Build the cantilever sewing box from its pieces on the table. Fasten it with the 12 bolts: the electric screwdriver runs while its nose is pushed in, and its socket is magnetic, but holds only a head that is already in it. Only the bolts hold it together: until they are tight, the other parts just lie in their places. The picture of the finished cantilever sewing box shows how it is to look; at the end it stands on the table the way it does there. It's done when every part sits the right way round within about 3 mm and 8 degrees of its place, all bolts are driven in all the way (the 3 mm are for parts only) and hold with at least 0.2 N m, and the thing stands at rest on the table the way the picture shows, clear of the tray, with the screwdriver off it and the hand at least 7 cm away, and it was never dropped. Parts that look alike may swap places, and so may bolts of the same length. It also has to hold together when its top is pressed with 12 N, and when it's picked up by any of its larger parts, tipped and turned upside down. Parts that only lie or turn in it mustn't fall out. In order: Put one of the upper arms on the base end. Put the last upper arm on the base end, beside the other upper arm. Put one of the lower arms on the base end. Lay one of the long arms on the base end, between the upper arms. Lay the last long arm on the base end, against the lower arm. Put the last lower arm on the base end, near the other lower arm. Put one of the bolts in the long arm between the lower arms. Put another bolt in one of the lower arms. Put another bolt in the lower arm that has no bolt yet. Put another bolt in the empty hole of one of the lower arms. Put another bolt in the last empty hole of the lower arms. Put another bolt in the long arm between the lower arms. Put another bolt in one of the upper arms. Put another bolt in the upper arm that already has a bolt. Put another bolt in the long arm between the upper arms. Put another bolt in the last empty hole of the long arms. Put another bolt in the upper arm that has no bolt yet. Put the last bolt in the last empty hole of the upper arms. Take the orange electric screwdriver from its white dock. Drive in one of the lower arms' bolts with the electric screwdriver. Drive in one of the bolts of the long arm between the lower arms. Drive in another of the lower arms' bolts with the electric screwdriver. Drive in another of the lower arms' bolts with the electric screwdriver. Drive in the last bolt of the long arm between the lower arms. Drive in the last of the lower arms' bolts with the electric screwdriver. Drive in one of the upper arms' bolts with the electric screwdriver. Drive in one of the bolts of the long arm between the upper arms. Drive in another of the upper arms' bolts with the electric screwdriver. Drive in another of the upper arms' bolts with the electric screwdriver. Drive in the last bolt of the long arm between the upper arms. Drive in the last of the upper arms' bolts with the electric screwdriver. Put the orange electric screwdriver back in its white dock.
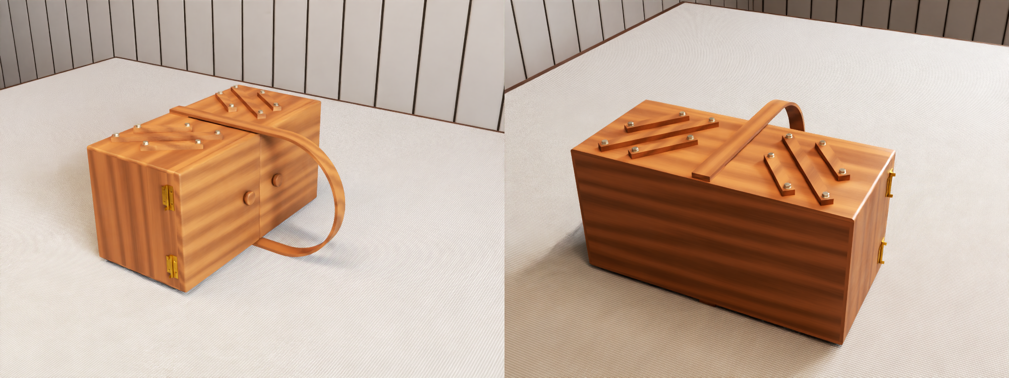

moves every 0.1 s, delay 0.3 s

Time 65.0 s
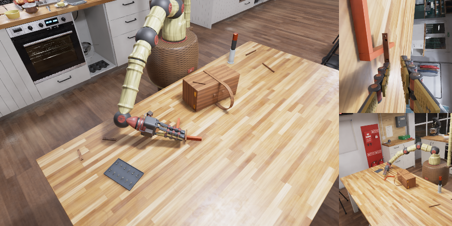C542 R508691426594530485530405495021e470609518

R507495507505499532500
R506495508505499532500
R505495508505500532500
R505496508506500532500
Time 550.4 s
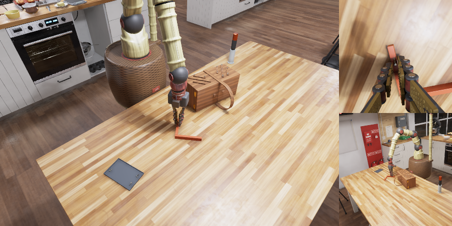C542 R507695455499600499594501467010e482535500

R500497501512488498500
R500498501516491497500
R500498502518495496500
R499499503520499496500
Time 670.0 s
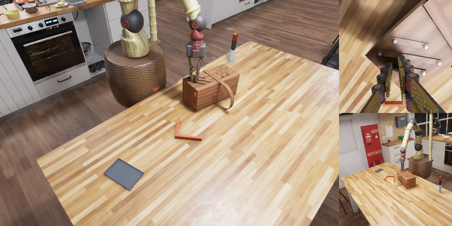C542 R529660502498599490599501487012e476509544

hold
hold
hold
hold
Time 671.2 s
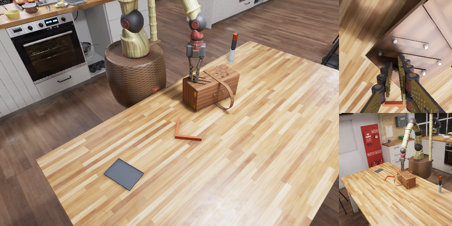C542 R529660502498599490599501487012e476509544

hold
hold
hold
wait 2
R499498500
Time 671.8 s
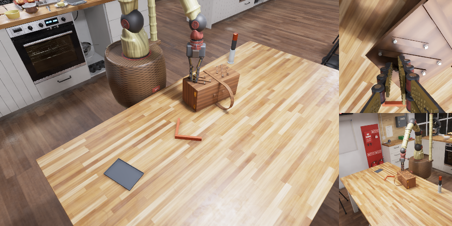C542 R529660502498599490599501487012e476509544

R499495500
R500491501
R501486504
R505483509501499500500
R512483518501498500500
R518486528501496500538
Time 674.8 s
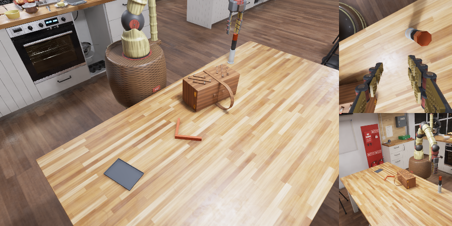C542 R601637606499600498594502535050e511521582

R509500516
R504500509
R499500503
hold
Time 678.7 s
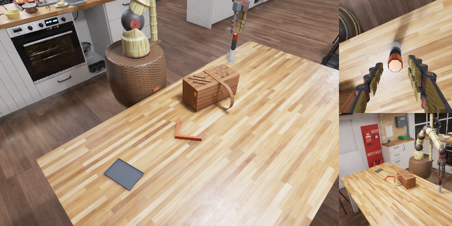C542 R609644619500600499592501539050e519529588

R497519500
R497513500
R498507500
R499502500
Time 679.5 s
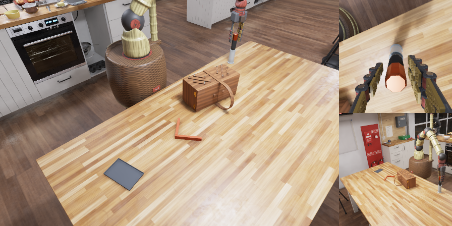C542 R609659619499600499592501538050e523536590

R498498500500500500460
hold
R499498500500500500460
R499498500500500500467
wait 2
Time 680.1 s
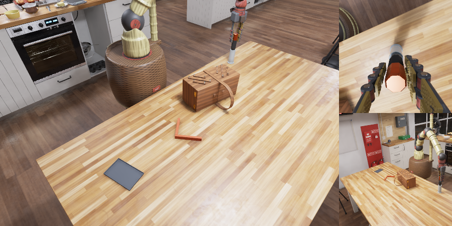C542 R608659619499600499592501538034e523536590

hold
hold
hold
hold
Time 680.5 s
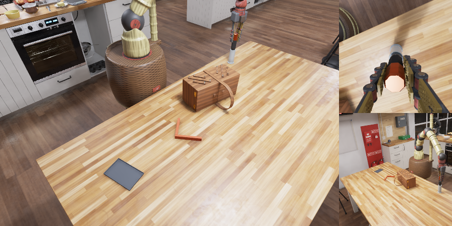C542 R609659619499600499592501538032e523536590

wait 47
R499497500
R499496500
R499492500
R499486500
R499478500
R499471500
R500463499
R501457499
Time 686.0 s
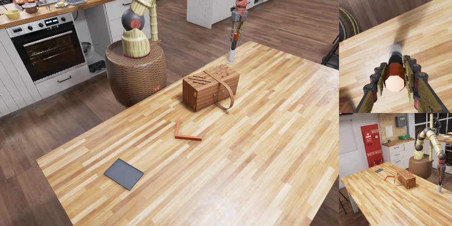C542 R609657619499600499592501538032e523535590

R499455496
R496456492
R489462485
R484467477
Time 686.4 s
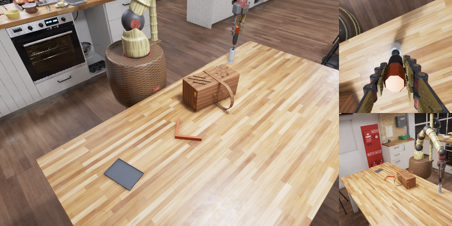C542 R609644619499600499592501538032e519530588

R479477466
R478484457
R476488451
R474487449
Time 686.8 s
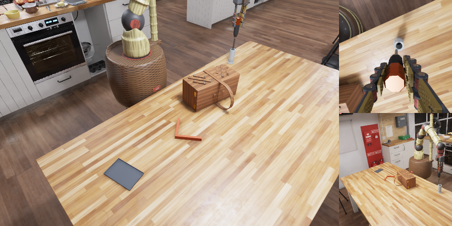C542 R605629612500600499592501538032e510520582

R473485450
R473485451
R473486452499500500500
R472488453
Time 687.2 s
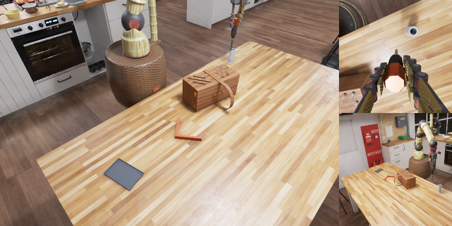C542 R597625594500600500592501538032e502514575

R471488452
R469488452
R470487451
R472486451
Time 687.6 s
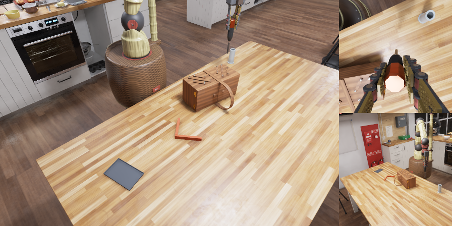C542 R587620575500600500592500538032e491508567

R475488453
R476491456
R479496462
R485498469
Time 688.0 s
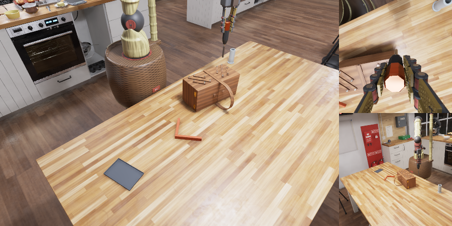C542 R575616555500600500592500538032e480504561

R490501479
R494502489
R496502497
hold
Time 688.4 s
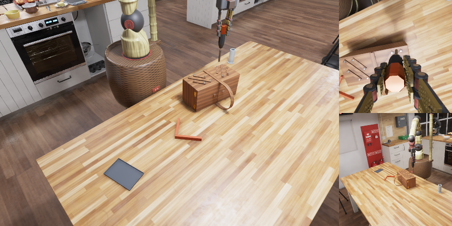C542 R567615539500600500592500538032e474502558

hold
hold
R499497499
hold
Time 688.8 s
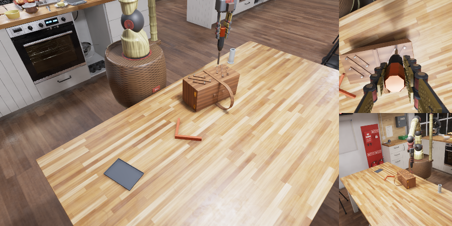C542 R566616537500600499592501538032e474502557

hold
hold
hold
hold
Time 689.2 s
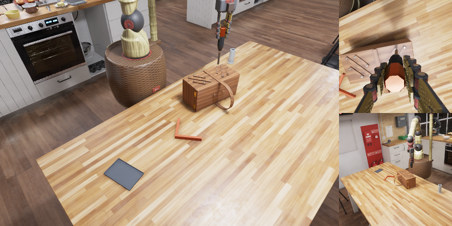C542 R566616536500600499592501538032e474502557

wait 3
R498499500
R497500500500500501500
R497502500
R497502500500500501500
hold
hold
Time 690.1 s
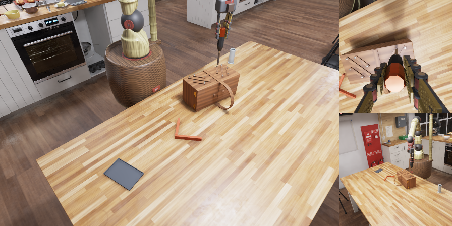C542 R566617536499600499592502538032e475502557

hold
hold
hold
R499498500
R499500499
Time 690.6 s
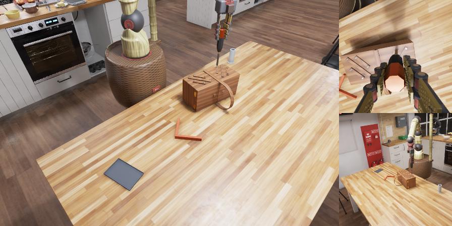C542 R566618536498600499592502538032e475503557

R498502499
R498503500
R498503500
R498504500
hold
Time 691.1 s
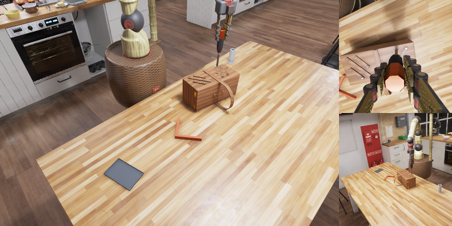C542 R566619536498600499592502538032e475503557

hold
R498502500500500501500
hold
R497502501
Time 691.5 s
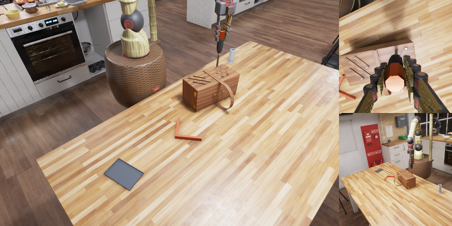C542 R566620536498600499592502538032e476503556

R497502501
R497503501
hold
hold
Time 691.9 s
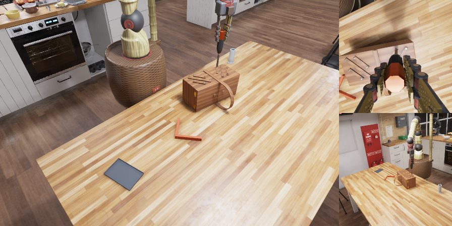C542 R566620536498600499592502538032e476503556

R497502500
R497503500
hold
hold
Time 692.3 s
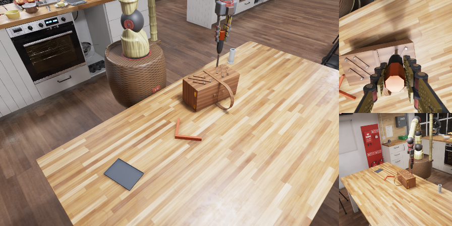C542 R566620536498600499592502538032e476503556

hold
R497503500
hold
hold
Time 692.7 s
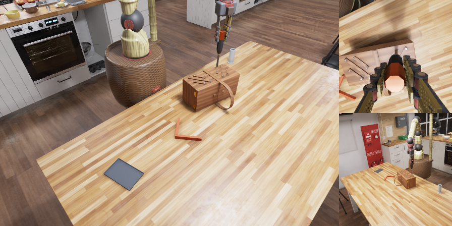C542 R566621536498600499592502538032e476503556

R497503501
hold
hold
R497503500
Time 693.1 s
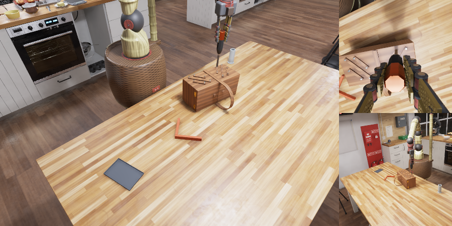C542 R566621536498600499592502538032e476503556

hold
hold
hold
R497503501
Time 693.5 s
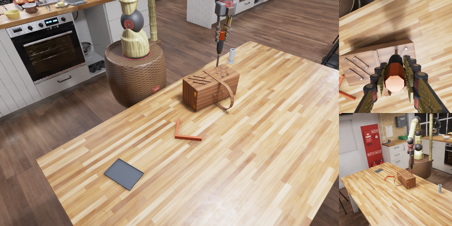C542 R566621536498600499592502538032e476503556

hold
hold
R496503500
hold
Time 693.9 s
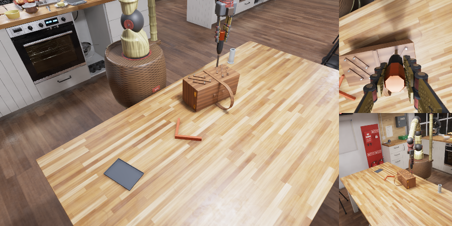C542 R566621536498600499592502538032e477503556

hold
R497503500
hold
R497504500
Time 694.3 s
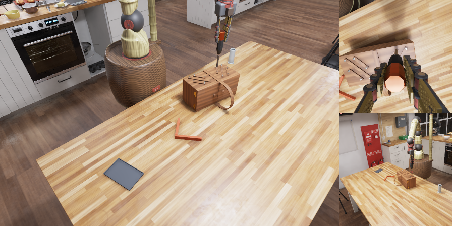C542 R566621536498600499592502538032e476503556

hold
R497503501
hold
hold
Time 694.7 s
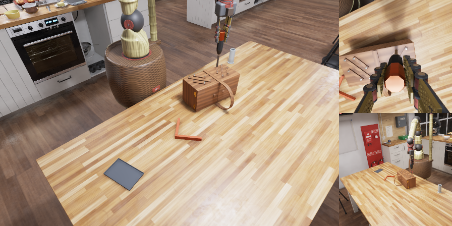C542 R566621536498600499592502538032e477503556

R497503500
R497504500
hold
hold
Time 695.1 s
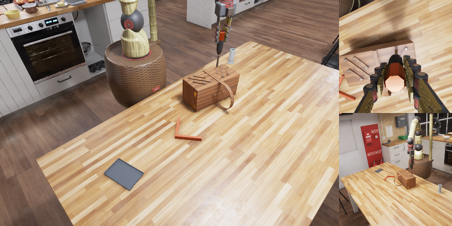C542 R566621536498600499592502538032e477503556

hold
hold
hold
hold
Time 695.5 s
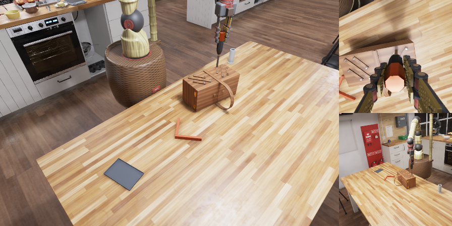C542 R566622536498600499592502538032e477503556

hold
hold
R497504500
hold
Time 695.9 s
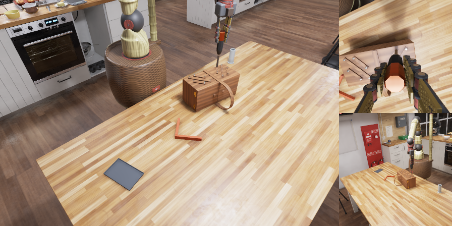C542 R566622536498600499592502539032e477503556

hold
hold
hold
hold
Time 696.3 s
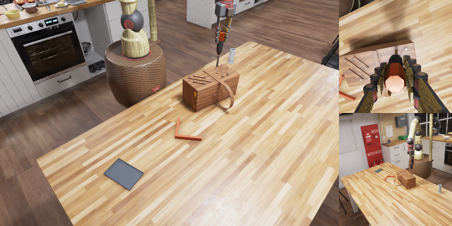C542 R566622536498600499592502538032e477504556

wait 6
R497503501
R497501501
R497499501
R497496501
R498492501
R499488501
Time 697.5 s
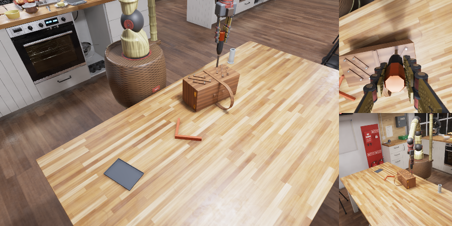C542 R566622536498600499592502538032e477503556

R504484503501500500500
R510486508
R515491511
R516497511
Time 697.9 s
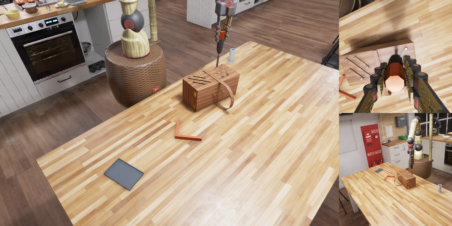C542 R566620536497600499592503538032e476503557

R512500508500500499500
R505502504
R500500501
hold
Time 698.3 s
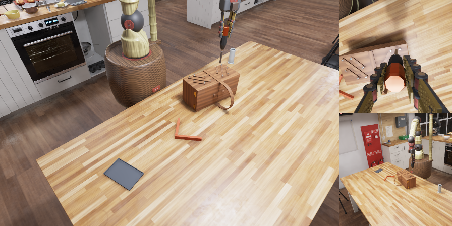C542 R572616540498600499592503538032e479504557

hold
hold
hold
hold
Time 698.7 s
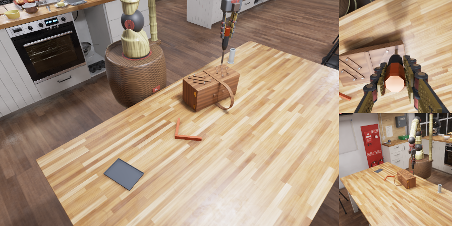C542 R573618541498600500592502538032e481504557

hold
hold
hold
hold
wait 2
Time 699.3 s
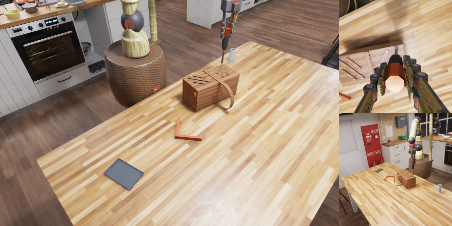C542 R573618541498600500592502538032e481504557

R498499500
R499501500
R499503500
R499503500
R498504500
hold
R498503500
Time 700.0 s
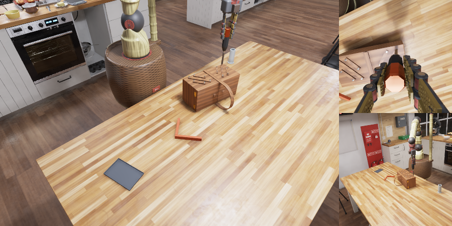C542 R574619541498600499592502538032e481505557

R498502500
R497503501
hold
hold
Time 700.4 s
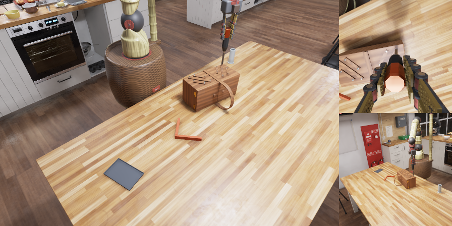C542 R574620541499600499592502538032e482505557

R498503500
hold
hold
R496502501
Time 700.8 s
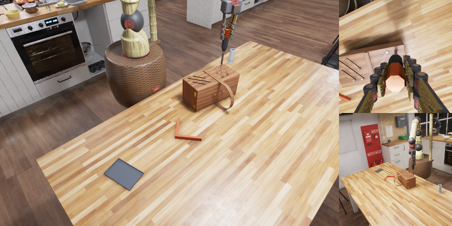C542 R574620541498600500592502538032e482505557

hold
R498503501
hold
hold
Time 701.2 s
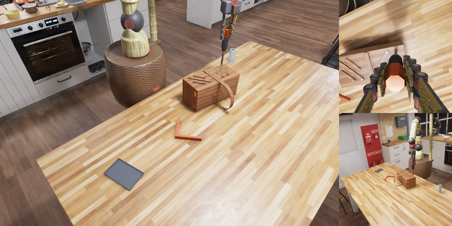C542 R573620541499600500592501538032e482505557

R496503500
hold
hold
hold
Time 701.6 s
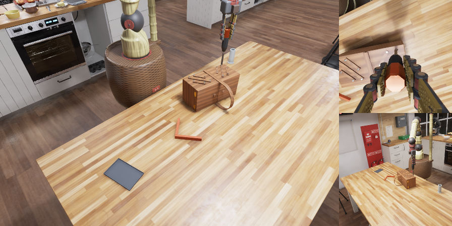C542 R573620541498600499592502538032e482505557

hold
hold
hold
R498504500
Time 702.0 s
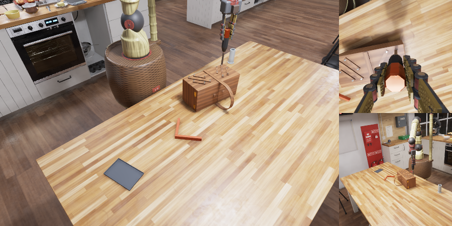C542 R573620541499600499592502538032e481505557

hold
R496503501
hold
hold
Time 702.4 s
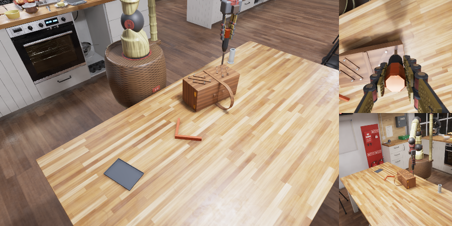C542 R573620541499600499592501538032e481505557

hold
hold
hold
hold
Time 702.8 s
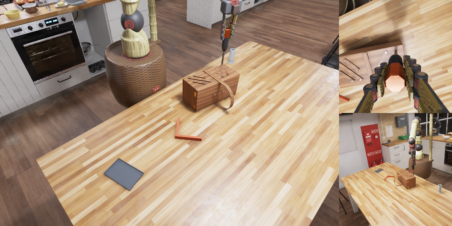C542 R574620541499600500592501538032e482505557

hold
hold
hold
hold
